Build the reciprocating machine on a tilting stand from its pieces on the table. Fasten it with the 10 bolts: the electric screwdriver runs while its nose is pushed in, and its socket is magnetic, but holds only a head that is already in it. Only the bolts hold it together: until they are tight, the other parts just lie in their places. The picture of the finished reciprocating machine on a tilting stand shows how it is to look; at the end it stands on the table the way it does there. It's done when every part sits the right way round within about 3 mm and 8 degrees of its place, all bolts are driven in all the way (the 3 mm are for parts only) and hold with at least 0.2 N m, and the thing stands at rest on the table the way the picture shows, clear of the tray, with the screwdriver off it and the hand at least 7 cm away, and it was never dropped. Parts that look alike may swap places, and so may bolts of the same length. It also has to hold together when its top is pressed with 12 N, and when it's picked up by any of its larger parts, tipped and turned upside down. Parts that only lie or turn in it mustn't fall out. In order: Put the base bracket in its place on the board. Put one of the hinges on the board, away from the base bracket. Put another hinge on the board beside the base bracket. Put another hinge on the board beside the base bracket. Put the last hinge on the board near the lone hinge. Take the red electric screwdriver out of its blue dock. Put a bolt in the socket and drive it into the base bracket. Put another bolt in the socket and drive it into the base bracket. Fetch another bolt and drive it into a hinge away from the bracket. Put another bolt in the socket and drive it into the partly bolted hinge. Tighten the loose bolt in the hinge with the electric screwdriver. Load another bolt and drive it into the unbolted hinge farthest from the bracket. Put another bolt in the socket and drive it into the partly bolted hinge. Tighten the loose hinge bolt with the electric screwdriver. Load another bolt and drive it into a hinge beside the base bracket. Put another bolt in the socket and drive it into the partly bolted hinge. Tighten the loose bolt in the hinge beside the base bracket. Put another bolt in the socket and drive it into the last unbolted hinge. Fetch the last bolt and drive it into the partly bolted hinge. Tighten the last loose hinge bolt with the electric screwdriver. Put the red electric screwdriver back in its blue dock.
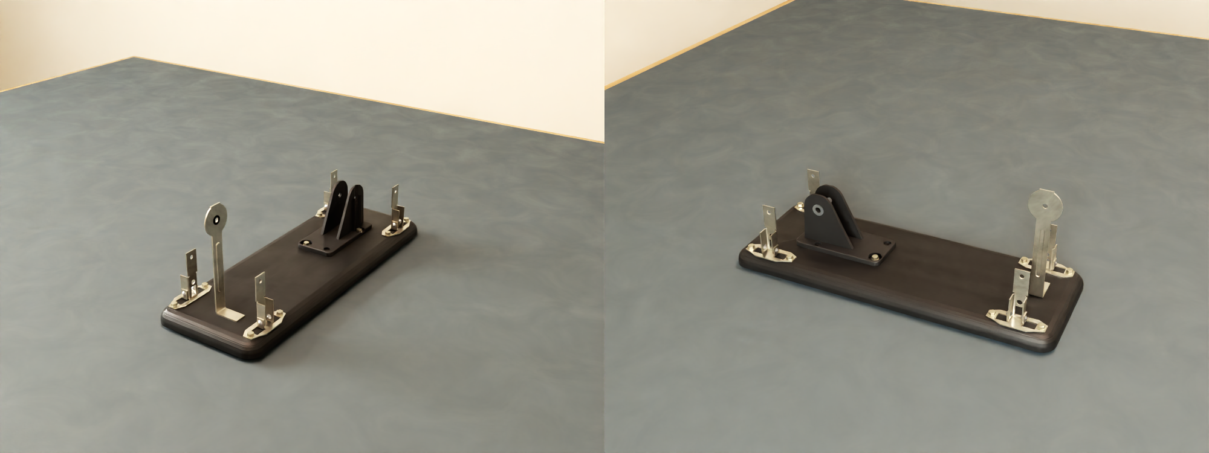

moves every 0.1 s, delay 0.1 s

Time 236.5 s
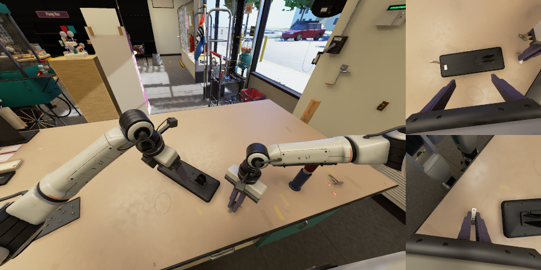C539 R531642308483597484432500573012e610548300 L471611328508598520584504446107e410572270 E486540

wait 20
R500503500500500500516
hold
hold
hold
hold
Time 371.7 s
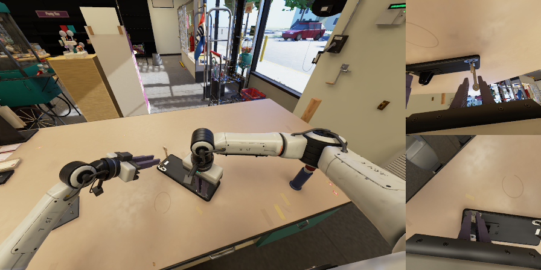C539 R501630319499600499419499558012e576560312 L452614350549555568418502558027e399595234 E486540

R502505502
R501503501
R500502500
R500502500
R501502500
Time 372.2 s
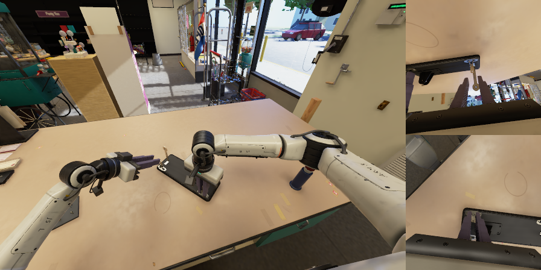C539 R502633320499600499419500559012e577561312 L452614350549555568418502558027e399595234 E486540

R501502500
R500502500
hold
hold
hold
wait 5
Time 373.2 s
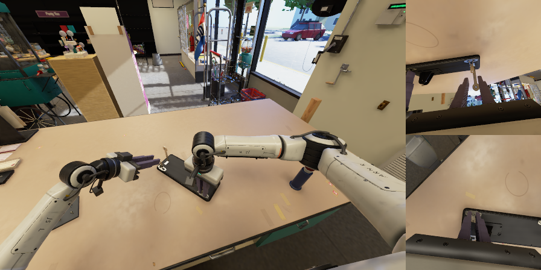C539 R502634320499600499419500559012e577562312 L452614350549555568418502558027e399595234 E486540

hold
hold
hold
hold
hold
hold
hold
hold
hold
hold
hold
hold
hold
hold
hold
hold
hold
hold
hold
hold
R500501500500500500516
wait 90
R500496500
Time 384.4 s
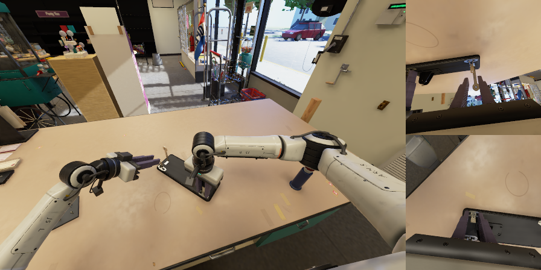C539 R502634320499600499419500559028e577562312 L452614350549555568418502558027e399595234 E486540

R500484500
R500472500
R499465500
R499461499
R499456498
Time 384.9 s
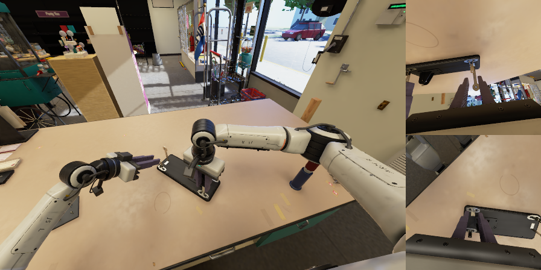C539 R502621320499600500419499559028e577557313 L452614350549555568418502558027e399595234 E486540

R499453499
R499452500e496471505
R499452501499500500500e498458505
R500453502e499453503
R501454502e499460500 Le500500501
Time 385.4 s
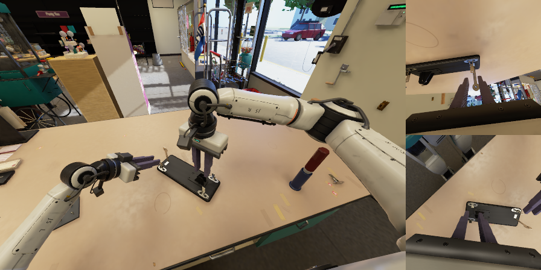C539 R501598320499600500419499558028e575542316 L452614350549555568418502558027e399595233 E486540

R500454502e498461498
R500455501e498459495
R500452501e498457493
R497454499500500501500e497462491
R488461499500500505500
